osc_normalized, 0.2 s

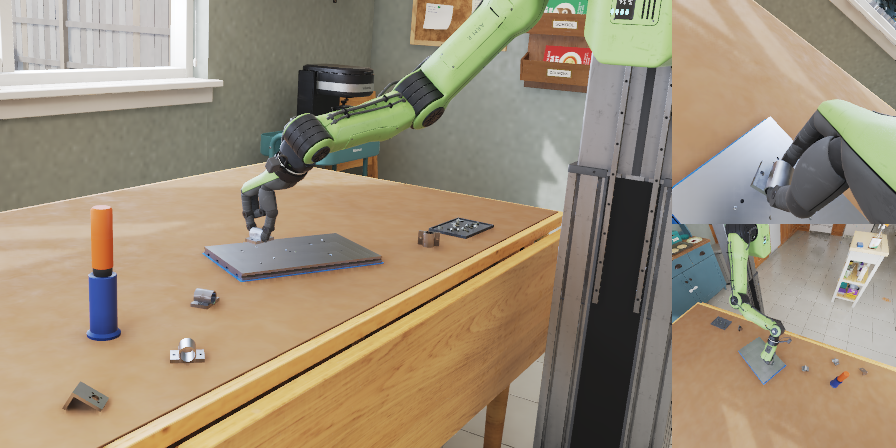R 390 -563 65, -4 -2 -100, -17 -99 3, 6, tips 15 30 124, 16 58 125, 6 45 62, -10 43 56. Base. Camera 1541 330 466, -82 -52 -25, -54 84 5

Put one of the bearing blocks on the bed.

[-0.075, -0.102, -0.058, -0.011, -0.014, -0.172, 1.00, -0.006, 0.002, -0.005, 0.000, 0.000, 0.000, 0.000, 0.000, 0.000, 0.000, 0.000, 0.000, 0.000, 0.000, 0.000]
